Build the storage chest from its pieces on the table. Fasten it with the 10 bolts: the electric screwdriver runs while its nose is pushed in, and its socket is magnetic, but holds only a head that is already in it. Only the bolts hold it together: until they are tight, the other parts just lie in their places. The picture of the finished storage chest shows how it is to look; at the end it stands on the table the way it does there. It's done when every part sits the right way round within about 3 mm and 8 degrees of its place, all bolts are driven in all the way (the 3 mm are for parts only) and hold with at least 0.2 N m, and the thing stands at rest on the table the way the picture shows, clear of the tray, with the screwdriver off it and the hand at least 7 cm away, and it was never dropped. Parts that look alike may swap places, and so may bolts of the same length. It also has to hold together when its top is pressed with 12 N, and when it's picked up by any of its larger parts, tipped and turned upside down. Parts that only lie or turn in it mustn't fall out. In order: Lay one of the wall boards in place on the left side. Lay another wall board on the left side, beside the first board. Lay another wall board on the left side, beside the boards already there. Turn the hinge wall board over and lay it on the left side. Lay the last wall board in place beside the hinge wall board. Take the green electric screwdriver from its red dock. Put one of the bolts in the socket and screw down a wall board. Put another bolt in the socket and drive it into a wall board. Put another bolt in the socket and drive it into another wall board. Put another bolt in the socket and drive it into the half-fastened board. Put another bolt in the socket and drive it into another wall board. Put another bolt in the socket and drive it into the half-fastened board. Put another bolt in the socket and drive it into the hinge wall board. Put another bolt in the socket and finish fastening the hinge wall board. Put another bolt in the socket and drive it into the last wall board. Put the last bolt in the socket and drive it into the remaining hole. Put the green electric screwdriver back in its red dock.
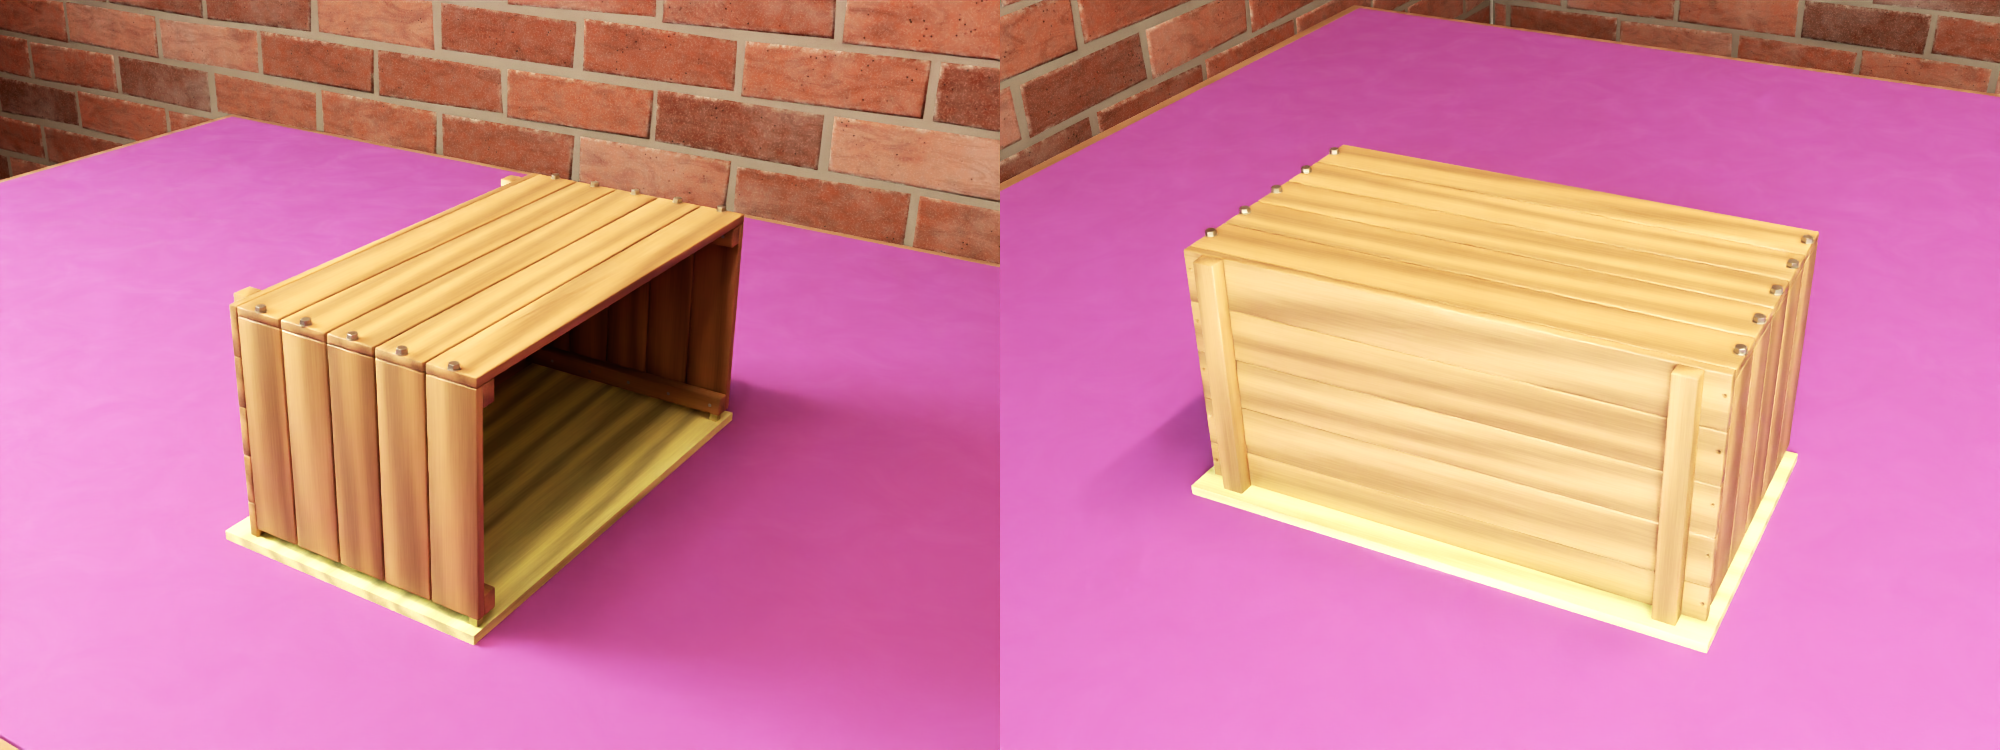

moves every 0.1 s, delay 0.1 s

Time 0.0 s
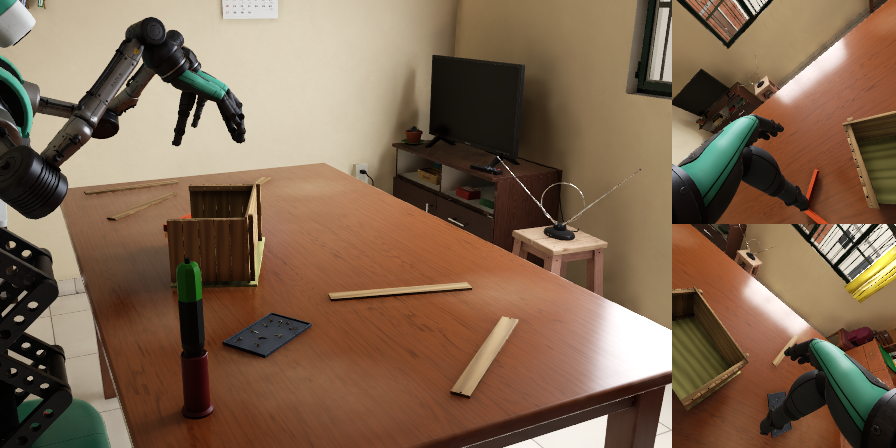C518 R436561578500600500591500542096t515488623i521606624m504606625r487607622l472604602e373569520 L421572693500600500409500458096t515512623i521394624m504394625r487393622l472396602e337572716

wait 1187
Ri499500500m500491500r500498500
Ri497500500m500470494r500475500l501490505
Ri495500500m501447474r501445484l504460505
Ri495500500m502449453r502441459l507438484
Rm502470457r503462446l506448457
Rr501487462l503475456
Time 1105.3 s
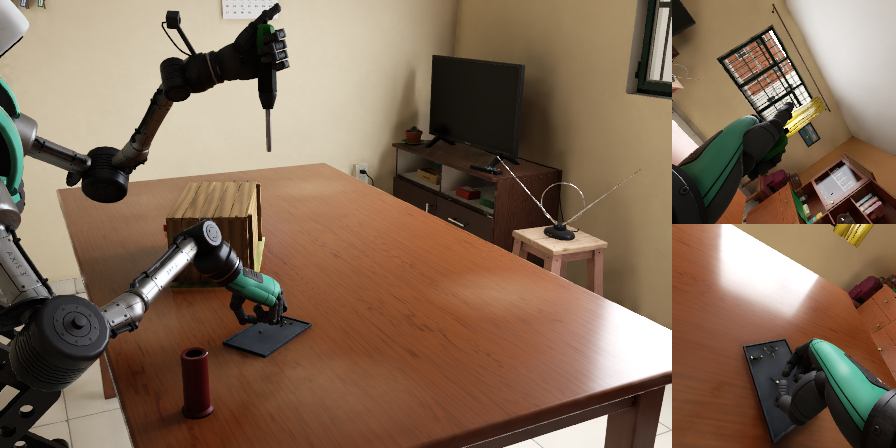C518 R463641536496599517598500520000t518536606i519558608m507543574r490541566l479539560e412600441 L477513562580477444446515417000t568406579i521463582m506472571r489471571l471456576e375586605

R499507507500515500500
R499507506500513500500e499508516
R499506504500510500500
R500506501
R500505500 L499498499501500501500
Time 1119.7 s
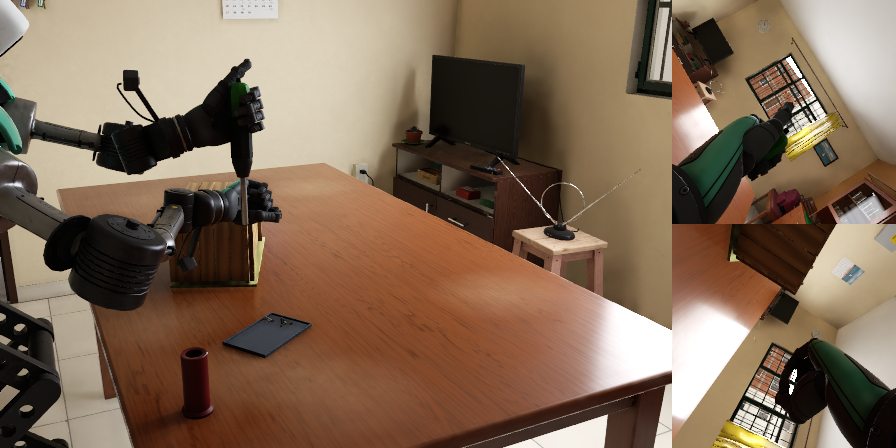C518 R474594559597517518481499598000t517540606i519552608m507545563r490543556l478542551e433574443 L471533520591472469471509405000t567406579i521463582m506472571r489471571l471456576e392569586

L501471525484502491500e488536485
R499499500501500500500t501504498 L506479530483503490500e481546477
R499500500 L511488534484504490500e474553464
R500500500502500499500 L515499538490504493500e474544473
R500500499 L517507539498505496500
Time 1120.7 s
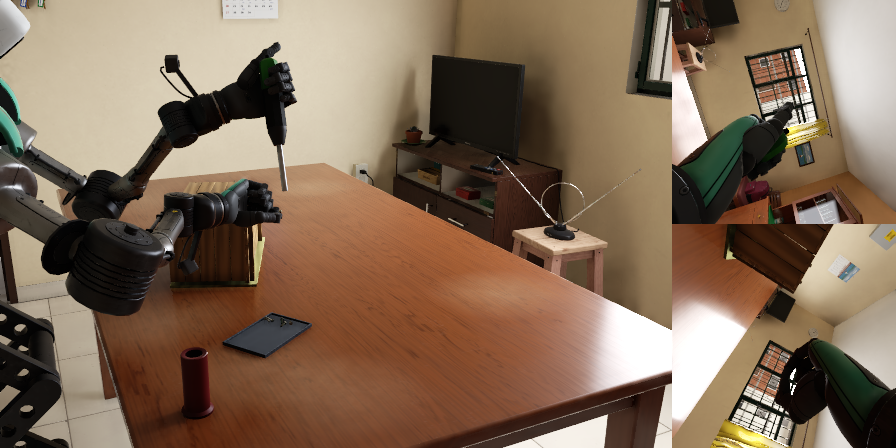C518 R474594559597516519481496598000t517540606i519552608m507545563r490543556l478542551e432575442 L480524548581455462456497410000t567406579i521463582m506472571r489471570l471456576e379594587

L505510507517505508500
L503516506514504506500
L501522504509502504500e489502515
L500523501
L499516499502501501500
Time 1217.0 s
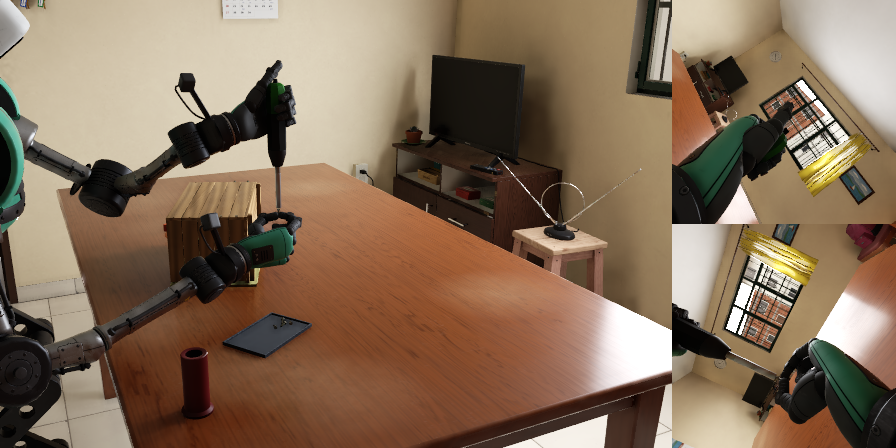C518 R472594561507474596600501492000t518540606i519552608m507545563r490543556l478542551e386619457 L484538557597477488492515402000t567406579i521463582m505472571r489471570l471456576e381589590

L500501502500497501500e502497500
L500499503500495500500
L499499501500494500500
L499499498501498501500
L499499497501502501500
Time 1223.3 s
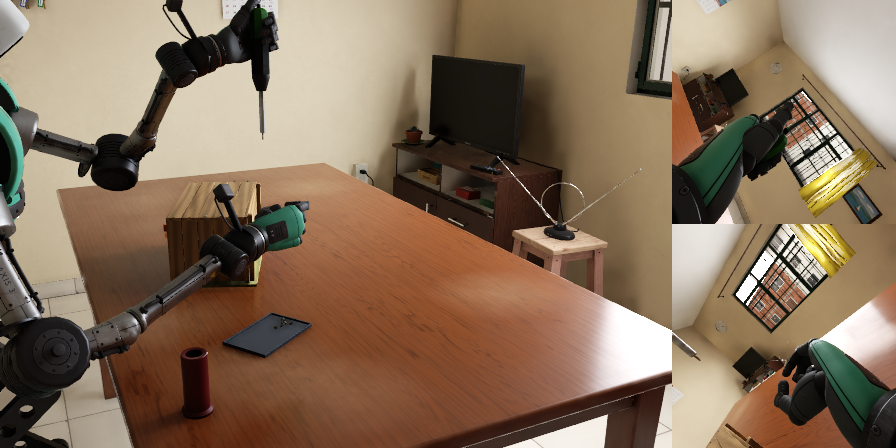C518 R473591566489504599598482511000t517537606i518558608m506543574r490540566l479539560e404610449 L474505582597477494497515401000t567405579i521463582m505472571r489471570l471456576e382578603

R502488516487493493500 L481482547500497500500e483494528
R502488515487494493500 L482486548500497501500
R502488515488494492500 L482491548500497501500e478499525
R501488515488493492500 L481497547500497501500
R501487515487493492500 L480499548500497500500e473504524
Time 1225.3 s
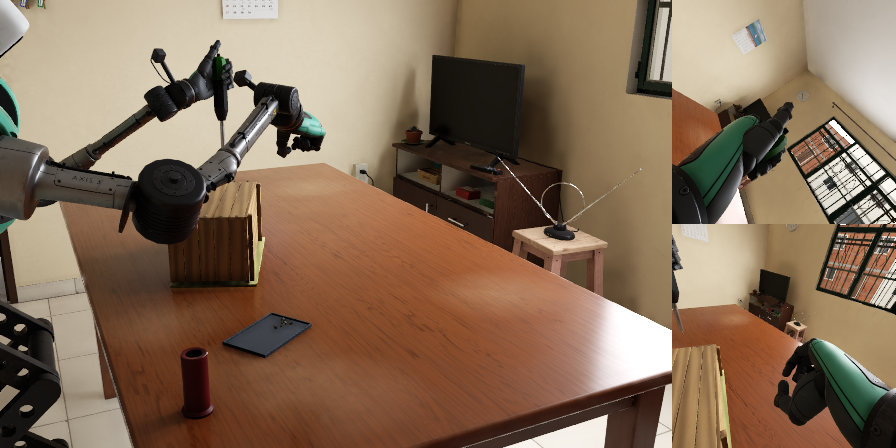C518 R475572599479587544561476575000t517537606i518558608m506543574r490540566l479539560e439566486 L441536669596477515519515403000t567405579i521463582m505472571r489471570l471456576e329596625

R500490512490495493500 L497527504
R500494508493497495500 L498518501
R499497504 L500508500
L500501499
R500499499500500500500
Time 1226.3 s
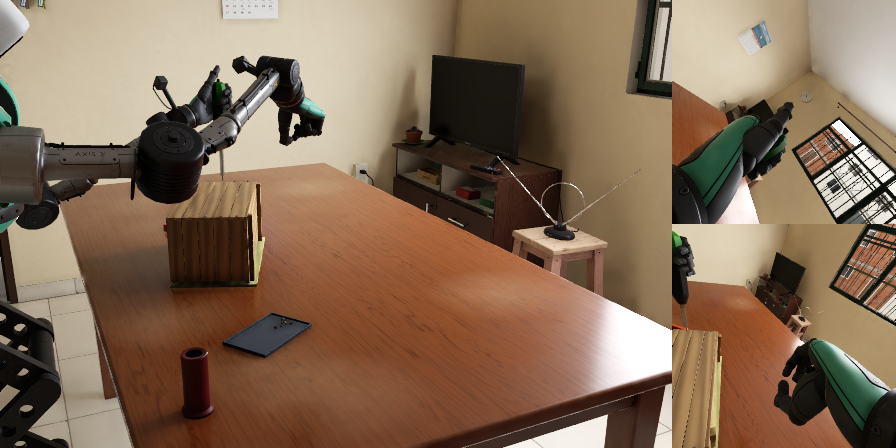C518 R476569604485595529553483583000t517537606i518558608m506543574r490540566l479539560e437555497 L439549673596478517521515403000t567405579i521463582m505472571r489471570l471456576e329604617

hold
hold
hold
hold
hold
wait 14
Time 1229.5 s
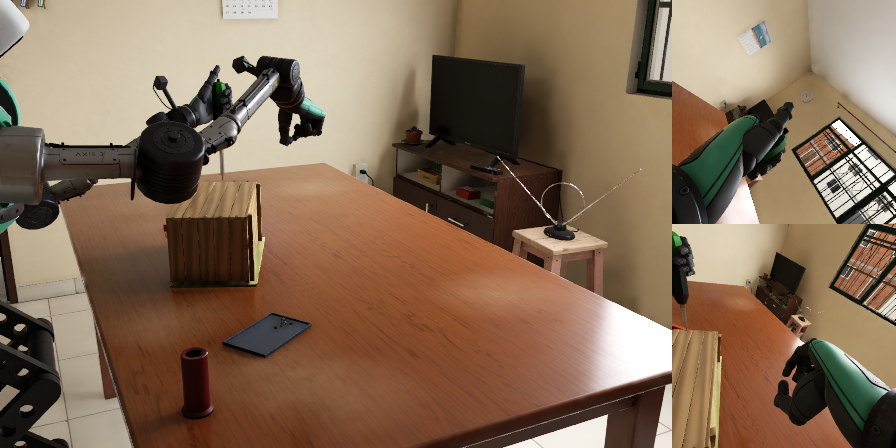C518 R476569604485595529553483583000t517537606i518558608m506543574r490540566l479539560e437555497 L439549673596478517521515403000t567405579i521463582m505472571r489471570l471456576e329604617

L496502502
Le500503496
hold
hold
L500498500500500500500
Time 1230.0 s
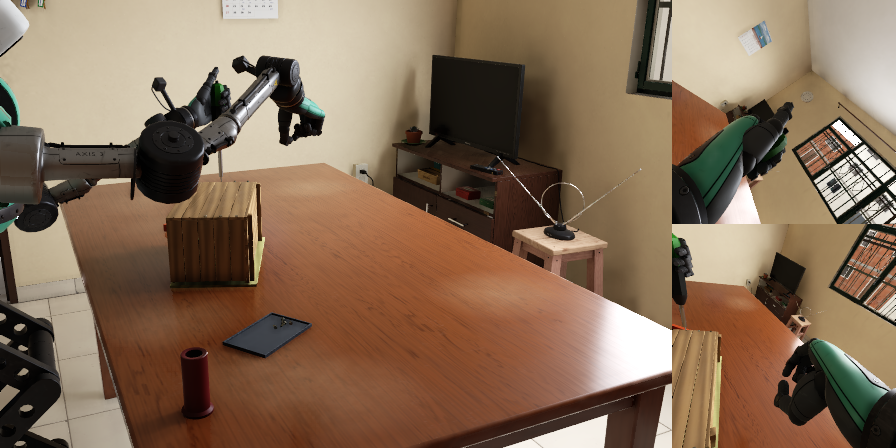C518 R476569604485595529553483583000t517537606i518558608m506543574r490540566l479539560e437555497 L438550673596478517521515403000t567405579i521463582m505472571r489471570l471456576e329606615

hold
hold
hold
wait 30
L499500499
L498504499
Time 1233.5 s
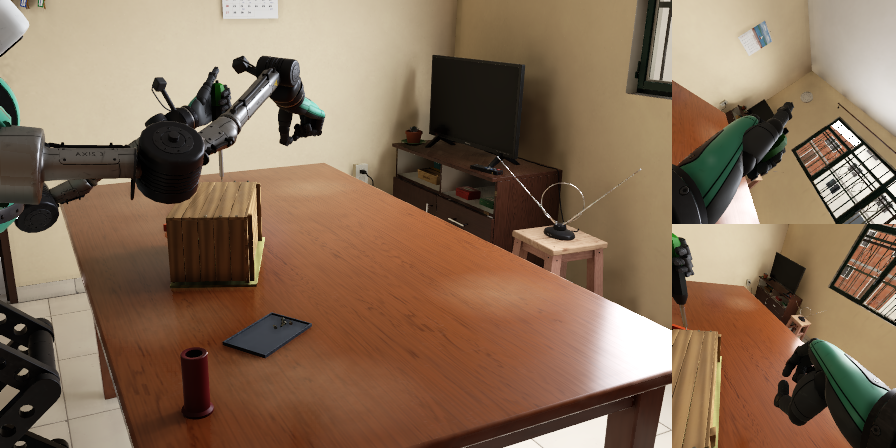C518 R476569604485595529553483583000t517537606i518558608m506543574r490540566l479539560e437555497 L438550674596477517521515403000t567405579i521463582m505472571r489471570l471456576e329606615

L498505499
L499504500
L500502501
L501502501
hold
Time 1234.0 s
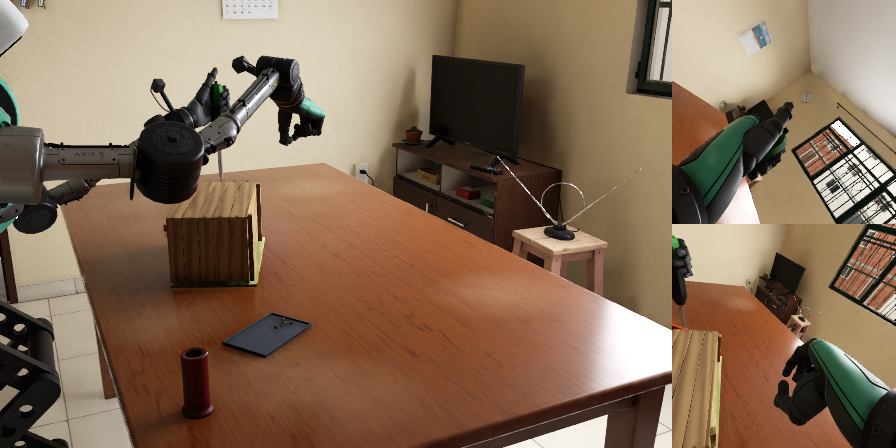C518 R475569604485595529553483583000t517537606i518558608m506543574r490540566l479539560e437555497 L438550673596477517521515403000t567405579i521463582m506472571r489471570l471456576e328606615

hold
hold
hold
hold
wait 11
L500501501
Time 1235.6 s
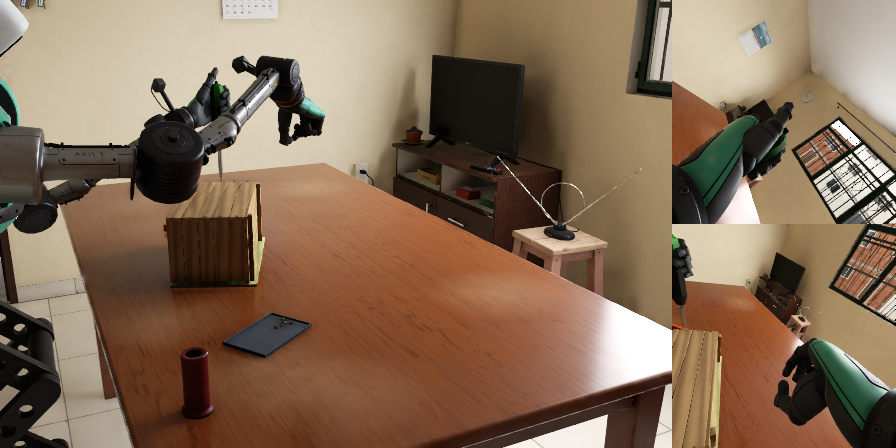C518 R475569604485595529553483583000t517537606i518558608m506543574r490540566l479539560e437555497 L438550673596477517521515403000t567405579i521463582m506472571r489471570l471456576e329606615

L500499501
L500498500
L500497499e497498504
hold
hold
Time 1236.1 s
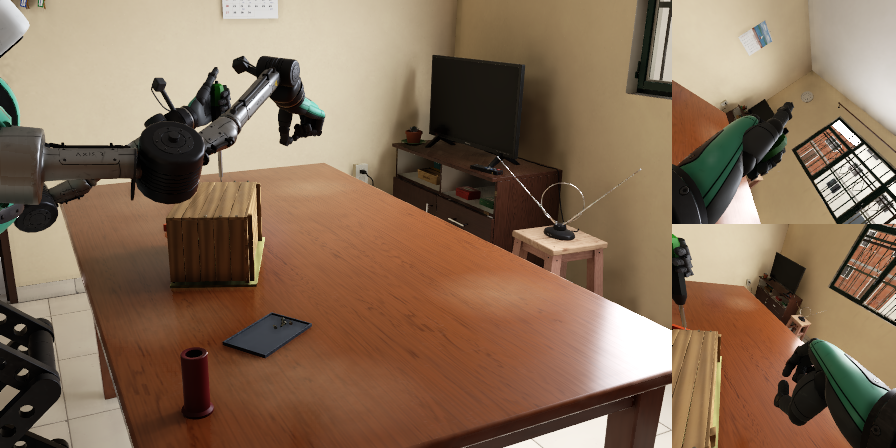C518 R476569604485595529553483583000t517537606i518558608m506543574r490540566l479539560e437555497 L438550673596478517521515403000t567405579i521463582m506472571r489471570l471456576e328606615

hold
L499498499
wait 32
L500499499
L502502498
L503504497
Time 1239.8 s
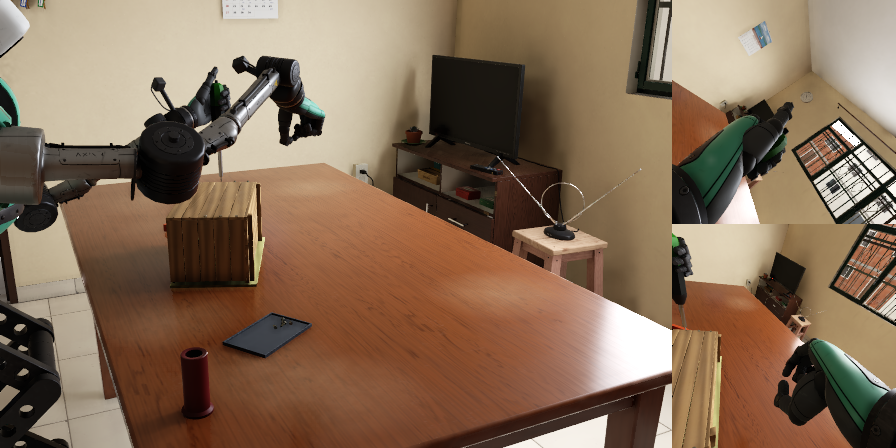C518 R476569604485595529553483583000t517537606i518558608m506543574r490540566l479539560e437555497 L438550673596477517521515403000t567405579i521463582m506472571r489471570l471456576e328606616

L501503498
L498500500
hold
hold
hold
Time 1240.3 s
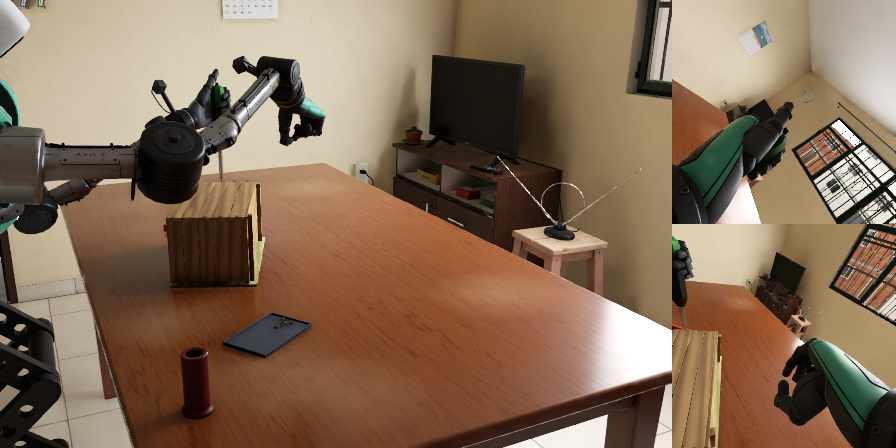C518 R476569604485595529553483583000t517537606i518558608m506543574r490540566l479539560e437555497 L438551673596477517521515403000t567405579i521463582m505472571r489471570l471456576e328606615

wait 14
L500499500
L500500500500501501500
L500501500
L499502500
L498501500
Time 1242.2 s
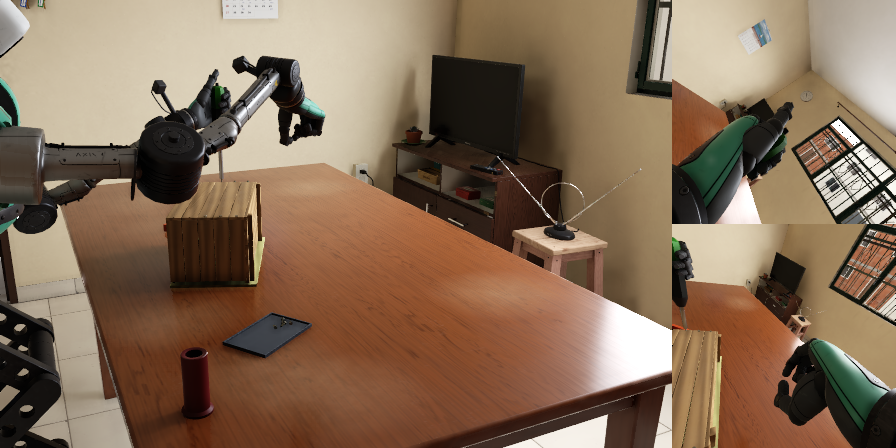C518 R476569604485595529553483583000t517537606i518558608m506543574r490540566l479539560e437555497 L439552673596477516520515403000t567405579i521463582m505472571r489471570l471456576e328606615

L497500499
L497500499
L497500499
L497500500
hold
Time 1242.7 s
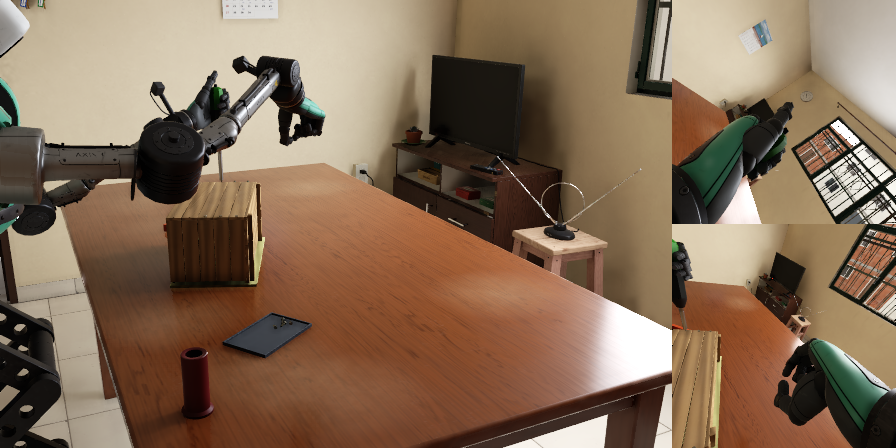C518 R476569604485595529553483583000t517537606i518558608m506543574r490540566l479539560e437555497 L438552673596477516520515403000t567405579i521463582m506472571r489471570l471456576e328607614

L499500500
L502500500
L504500500
hold
hold
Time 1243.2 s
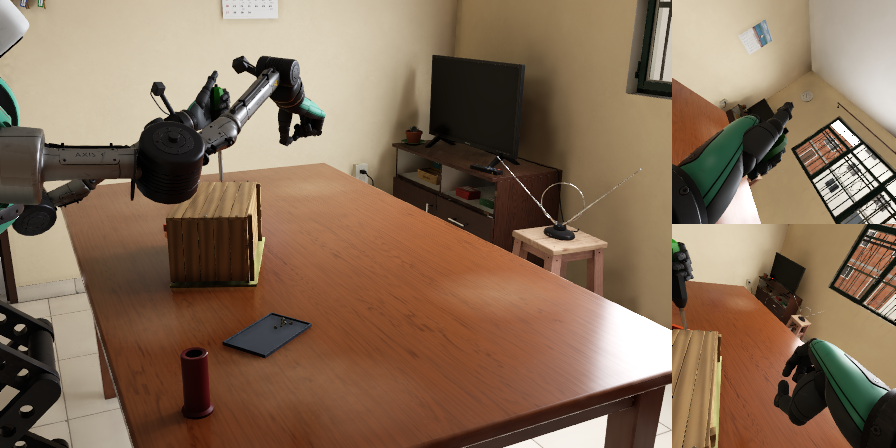C518 R475569604485595529553483583000t517537606i518558608m506543574r490540566l479539560e437555497 L438552673596477516520515403000t567405579i521463582m506472571r489471570l471456576e328607614

hold
hold
hold
hold
hold
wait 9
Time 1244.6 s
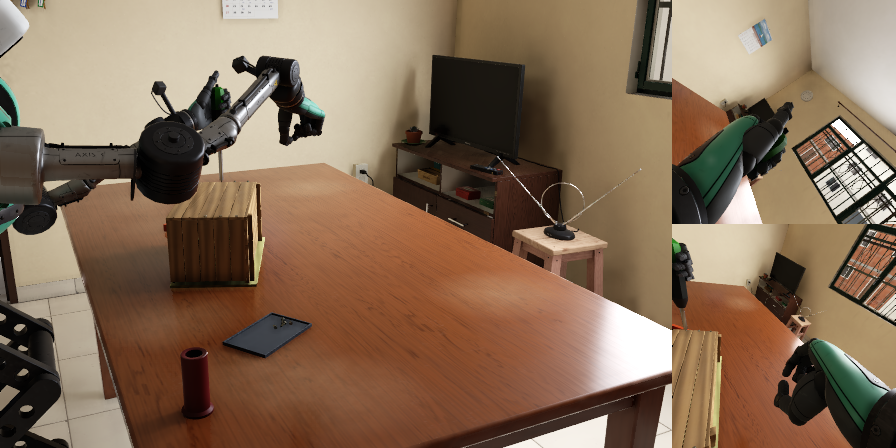C518 R476569604485595529553483583000t517537606i518558608m506543574r490540566l479539560e437555497 L438552673596478516520515403000t567405579i521463582m506472571r489471570l471456576e328607614

hold
hold
hold
hold
hold
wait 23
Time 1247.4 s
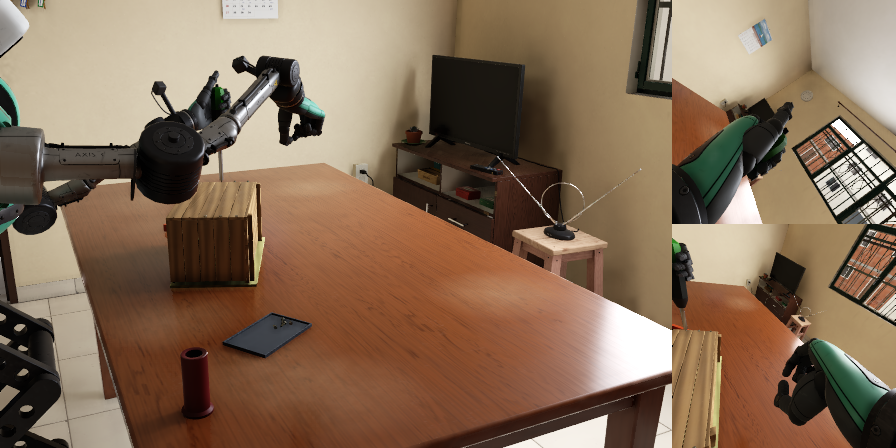C518 R476569604485595529553483583000t517537606i518558608m506543574r490540566l479539560e437555497 L438552673596478516520515403000t567405579i521463582m506472571r489471570l471456576e328607614

hold
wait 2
R499502497500501500500 L500500500
R498507492500503500500 L500502500
R498515484499507501500 L500503499
R498523476498510501500 L500505499
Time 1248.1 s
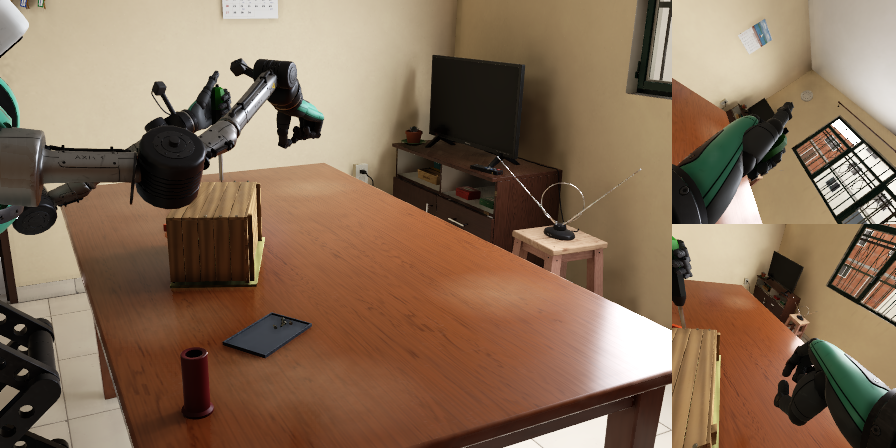C518 R475571602486595529556483581000t517537606i518558608m506543574r490540566l479539560e438557495 L438553673596478516520515403000t567405579i521463582m506472571r489471570l471456576e328607614

R498529470497513502500 L500506500
R498533467497514502500 L500507500
R498535465497515502500 L500506500e504506491
R498536464497515502500
R497536465496515502500e498514467 L500506502
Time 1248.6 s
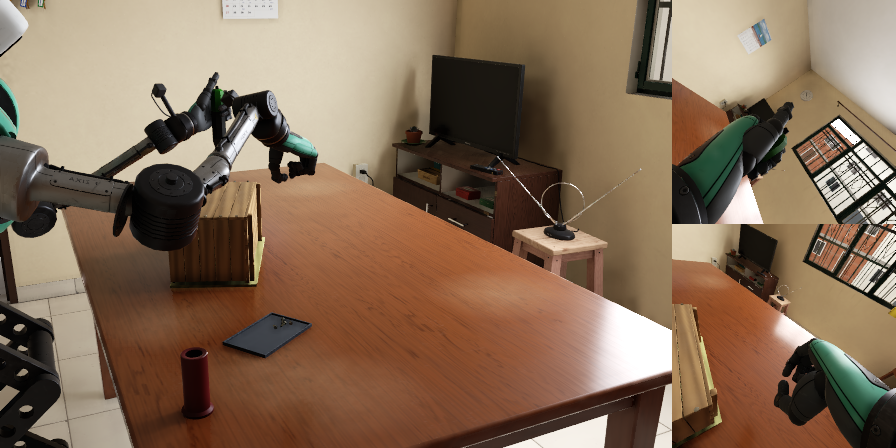C518 R474587585491596528575488565000t517537606i518558608m506543574r490540566l479539560e440567478 L439553672596478516519515403000t567405579i521463582m506472571r489471570l471456576e329608613

R495536466496515502500
R495534467496515502500
R495533468497514502500
R496533468497514502500
R496534466496515502500
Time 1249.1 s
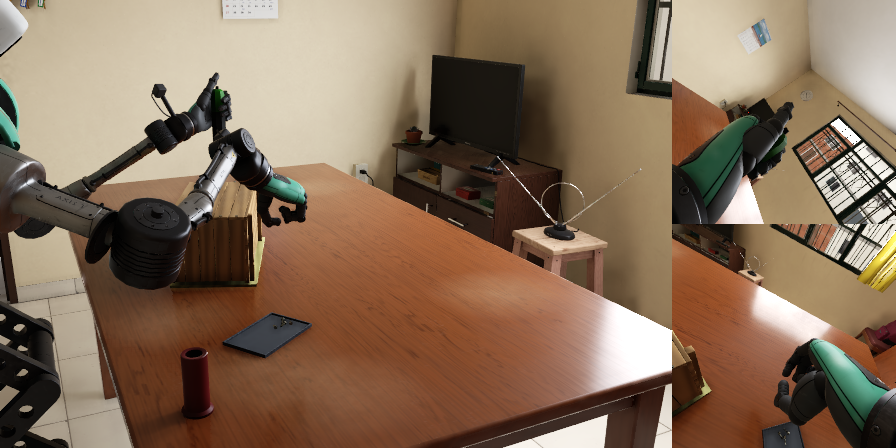C518 R472605567495597525590493544000t517537606i518558608m506543574r490540566l479539560e437575462 L439554673596478516520515403000t567405579i521463582m506472571r490471570l471456576e329608612

R496534465496515502500
R497534464496515502500e491508477 L500506501
R497534465497515502500
R497535466497515502500
R496536470497514502500
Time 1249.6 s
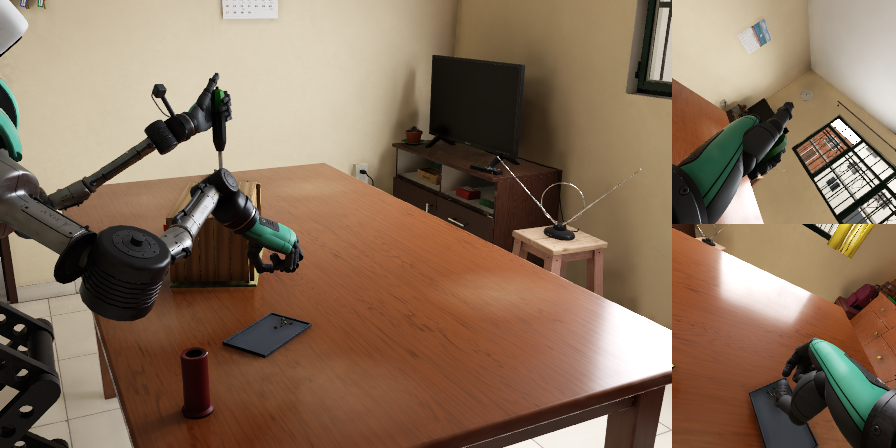C518 R470622548498598521598498518000t517537606i518558608m506543574r490540566l479539560e432580450 L439554672596478516520515403000t567405579i521463582m506472571r490471570l471456576e329608612

R496535474497512501500
R496530482497508501500 L499505502
R498524492e497504498
R500515499499501500500 L499505502
R501506501
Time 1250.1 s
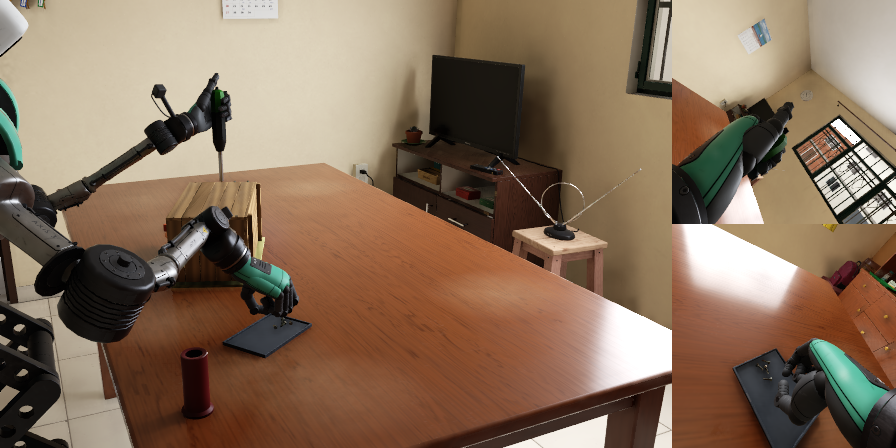C518 R469638538499598518600500503000t517537606i518558608m506543574r490540566l479539560e428585444 L438554673596478516520515403000t567405579i521463582m506472571r490471570l471456576e329608612

L500505502
R500500501
hold
hold
L500506501
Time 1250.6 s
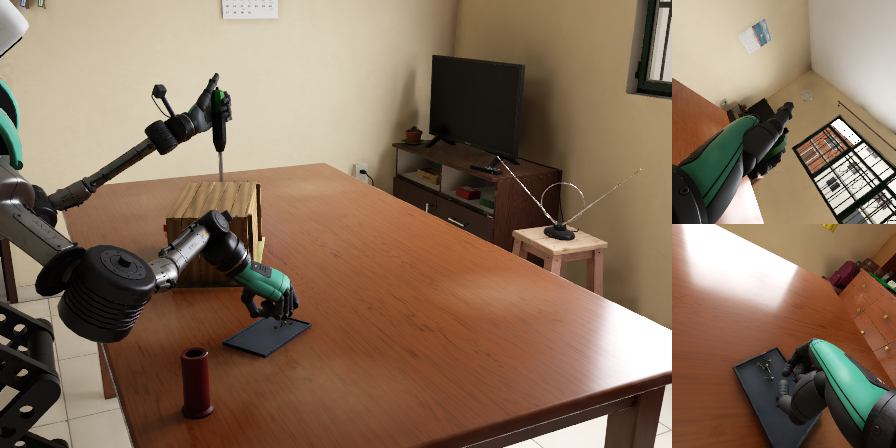C518 R469639538500598518600500503000t517537606i518558608m506543574r490540566l479539560e428585445 L439554673596478516520515403000t567405579i521463582m506472571r490471570l471456576e329609612

hold
hold
hold
hold
hold
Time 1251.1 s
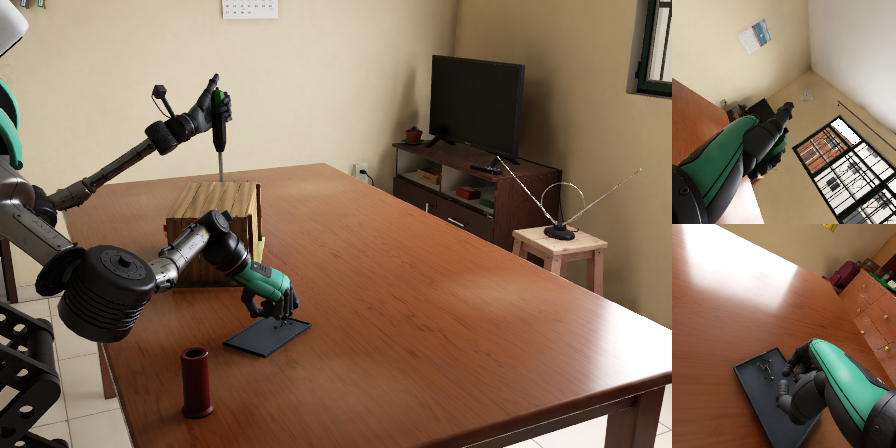C518 R469639538500598518600500503000t517537606i518558608m506543574r490540566l479539560e428585445 L439554673596478516520515403000t567405579i521463582m506472571r490471570l471456576e329609612

hold
hold
hold
hold
L500505501
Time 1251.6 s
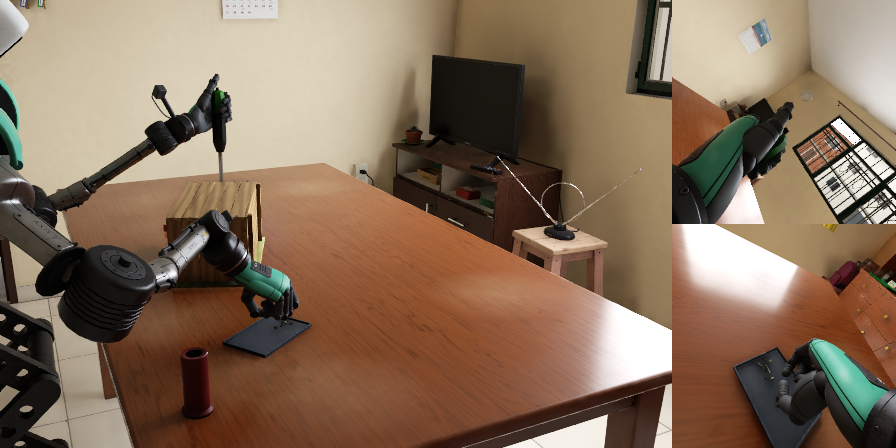C518 R469639538500598518600500503000t517537606i518558608m506543574r490540566l479539560e428585445 L439554673596478516520515403000t567405579i521463582m506472571r490471570l471456576e329609612

hold
hold
hold
hold
hold
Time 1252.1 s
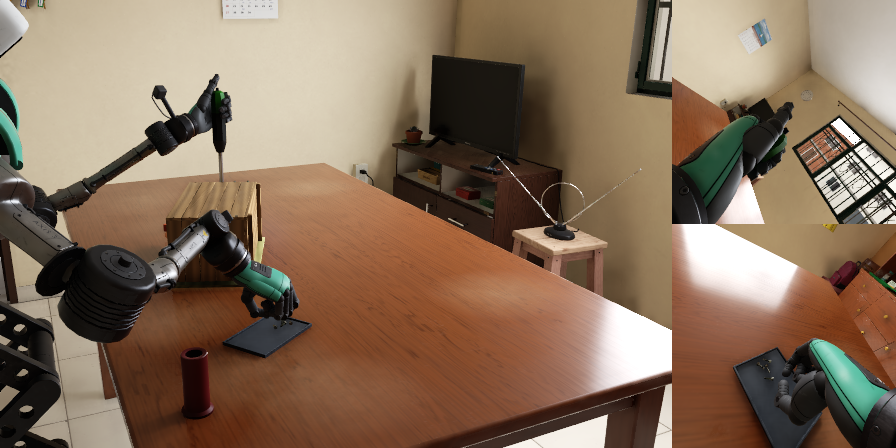C518 R469639538500598518600500503000t517537606i518558608m506543574r490540566l479539560e428585445 L439555673596478516520515403000t567405579i521463582m506472571r490471570l471456576e329609611

hold
hold
L500505501500500500500
hold
hold
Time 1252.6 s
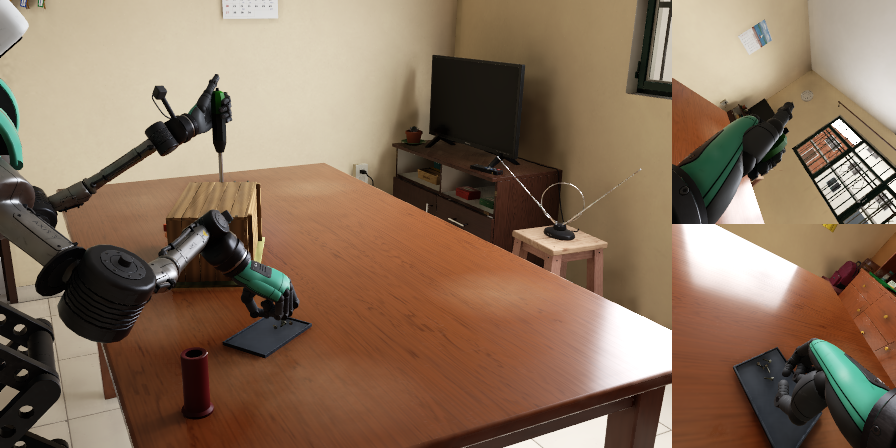C518 R469639538500598518600500503000t517537606i518558608m506543574r490540566l479539560e428585445 L439555673596478516520516403000t567406579i521463582m506472571r490471571l471456576e330609611

L500504502
hold
hold
L500503501
L500501501
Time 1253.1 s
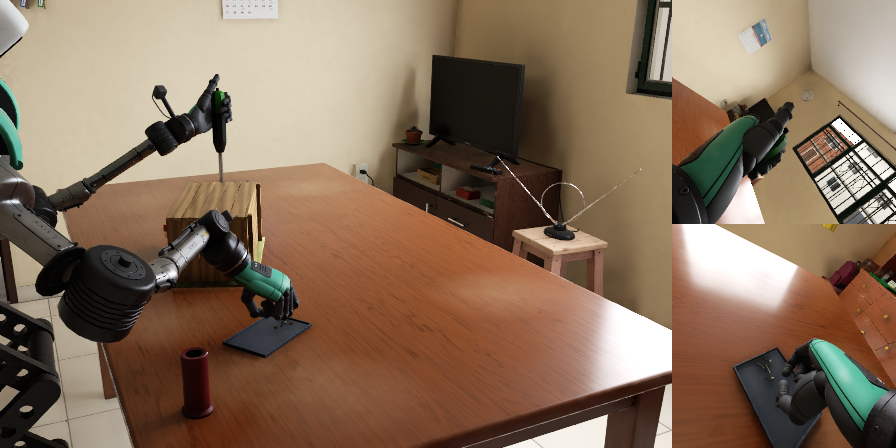C518 R469639538500598518600500503000t517537606i518558608m506543574r490540566l479539560e428585445 L439555673596478516520515403000t567406579i521463582m506472571r490471571l471456576e329609611

L499499501
L499499501
L499499501
hold
L500500500
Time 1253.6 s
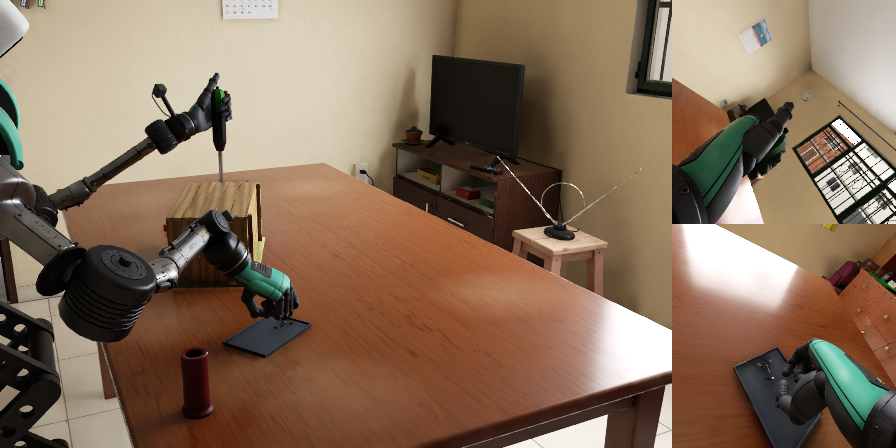C518 R469639538500598517600500503000t517537606i518558608m506543574r490540566l479539560e428585445 L439554673596478516520515403000t567406579i521463582m506472571r490471571l471456576e329608612

hold
hold
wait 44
L499500501500499500500
R500502503 L499500502500496500500
R500504506 L499500503500492500500
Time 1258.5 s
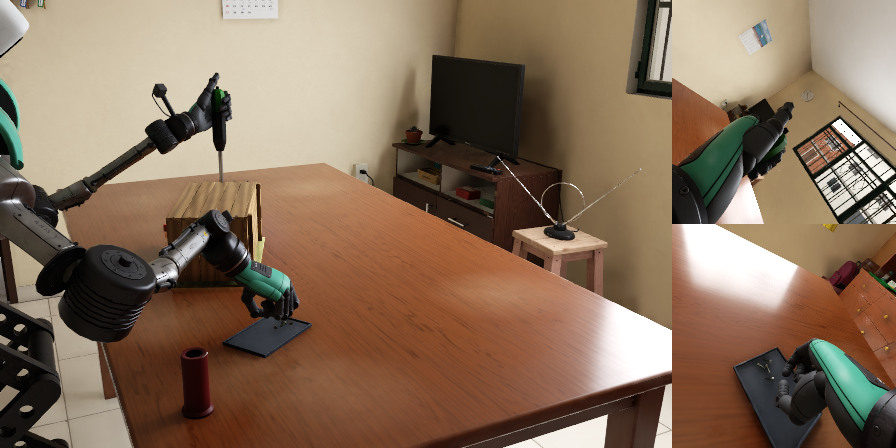C518 R469639538500598517600500503000t517537606i518558608m506543574r490540566l479539560e428585445 L439554673596478517521515403000t567406579i521463582m506472571r490471571l471456576e330609612

R500506508 L499500502
R501507507
R500507506 L499499500501502500500
R500506505 L499498499500504500500
R500504503 L499498499
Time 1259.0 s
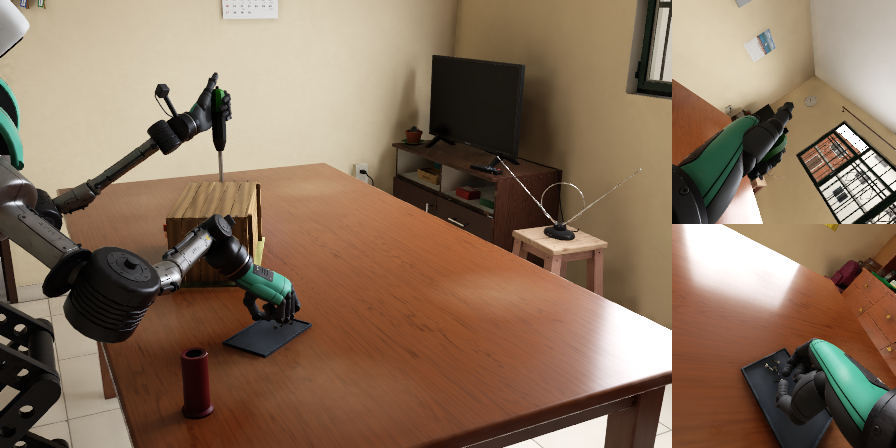C518 R469642542499598517600500503000t517537606i518558608m506543574r490540566l479539560e428587448 L438554674595478522525515404000t567405579i521463582m506472571r490471571l471456576e333610609

R500504501 L500497499
R499504500 L500496500501500501500
R499504500 L500494500
R500503500 L499493499
R500502500
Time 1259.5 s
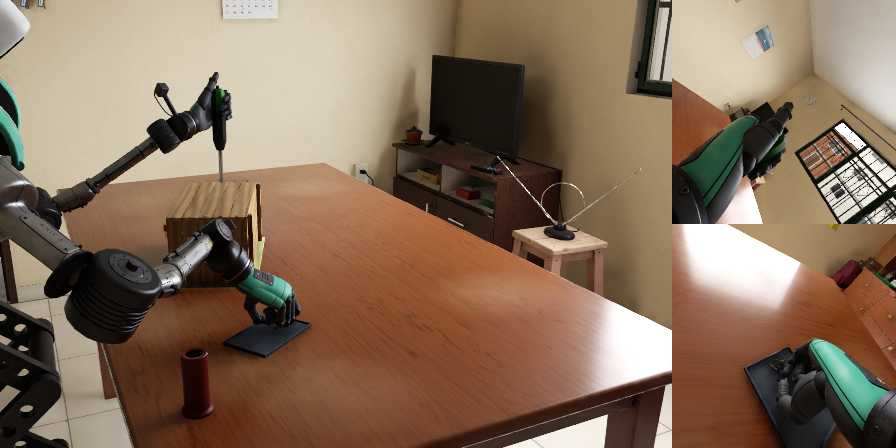C518 R469644543500598517600500503000t517537606i518558608m506543574r490540566l479539560e428588449 L439553674595478520524515404000t567405579i521463582m506472571r489471570l471456576e332609610

L500497499
hold
R500500499
hold
L499499499
hold
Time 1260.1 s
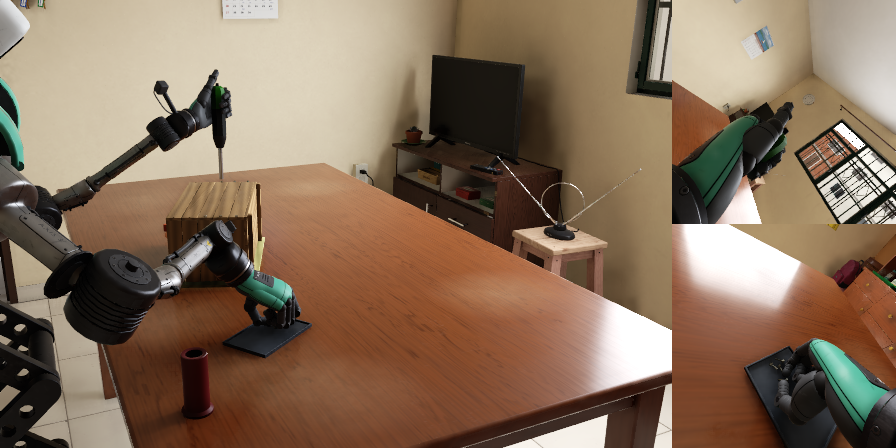C518 R469645543500598517600500503000t517537606i518558608m506543574r490540566l479539560e428588449 L439552674595478520524515404000t567405579i521463582m506472571r489471570l471456576e332609611

hold
hold
Rt500504500i500495500
hold
Rt500504500i501495500
Rt500504500i501496500
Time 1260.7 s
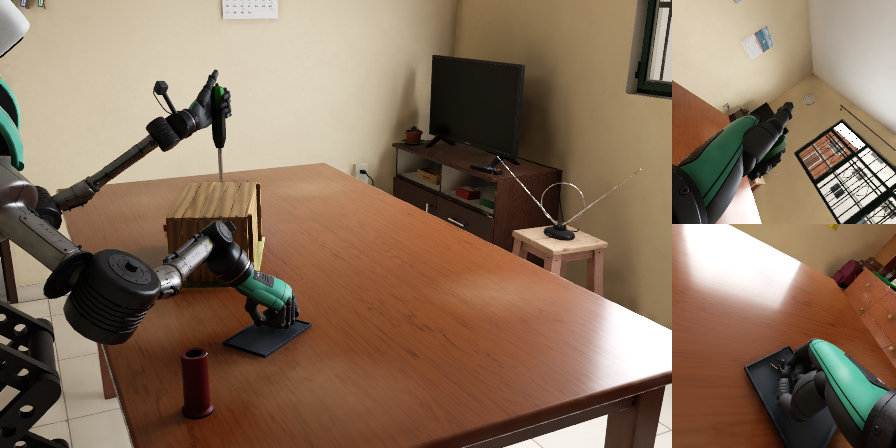C518 R469645543500598517600500503000t517540606i519554608m506543574r490540566l479539560e428588449 L438552674595478520524515404000t567405579i521463582m506472571r489471570l471456576e332609611

Rt500500499i500498499
Rt501503497i501495497m500500498r500500498l500500498
Rt501504497i501494497m500500497r500500497l501500497
Rt501505498m500500497r500500497
Rm500500497r500500497l501500497
Rm500500497r500500497
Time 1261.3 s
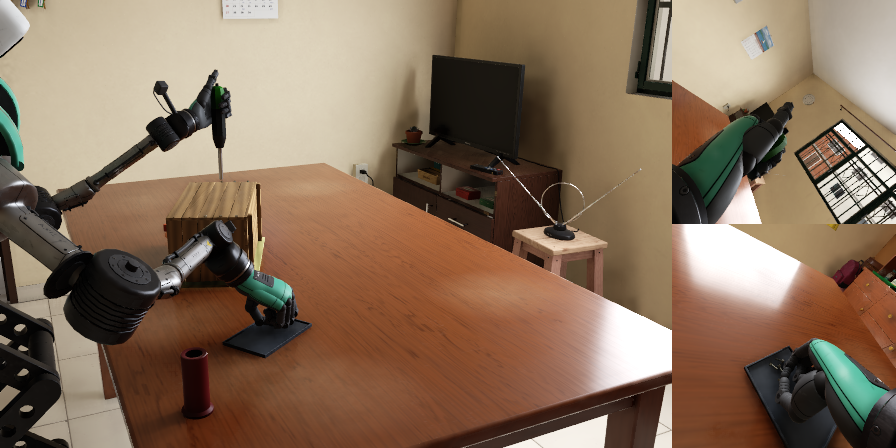C518 R469645543500598517600500503000t518541606i520552608m506544571r490540563l480539557e428588449 L438552674595478520524515404000t567405579i521463582m506472571r489471570l471456576e332609611

Rm500500497r500500497l500500497
Rm500500497r500500497
R500500499m500500497r500500497l500500498
R500500496m500500497r500501497l500501498
R500500493m500500497
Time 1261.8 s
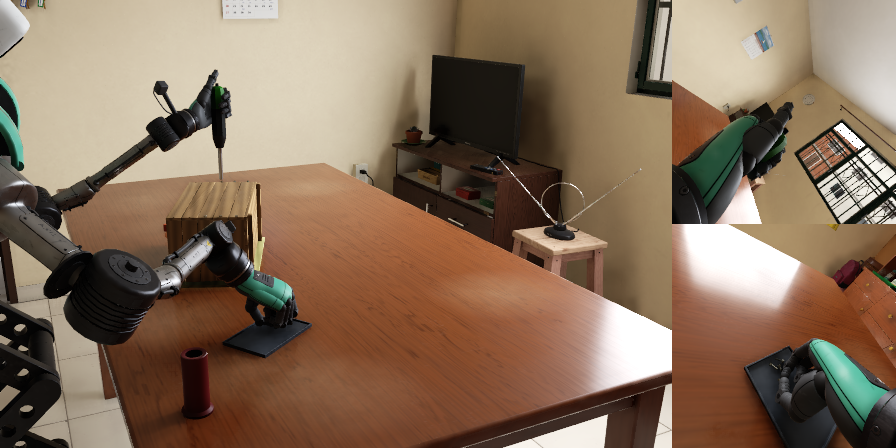C518 R469645542500598517600500503000t518541606i520552608m506544566r491540559l479539553e428588449 L438552674595478520524515404000t567405579i521463582m506472571r489471570l471456576e332609611

R500500492l500501499
R500500492m500501498r499501499l500501499
R500500492l500501499
R500500493m500501499r499501499l500501499
R500500493r500502499l500501499
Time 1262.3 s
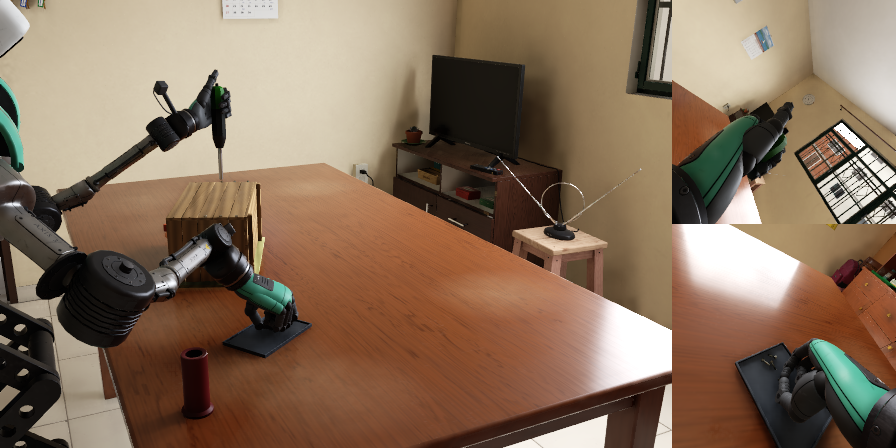C518 R470645539500598517600500503000t518541606i520552608m506545563r490541557l478541551e427588446 L438552674595478520524515404000t567405579i521463582m506472571r489471570l471456576e332609611

R500500494t500504498i500496498m500500501r500501500l500501500
Rt500501499i500500499m500499505r500500503l500500503
Rt500497500i499504500m500499509r500498508l501498507
Rt500495500i499506500m500499506l501498505
Rt500496500r500500504l500499503
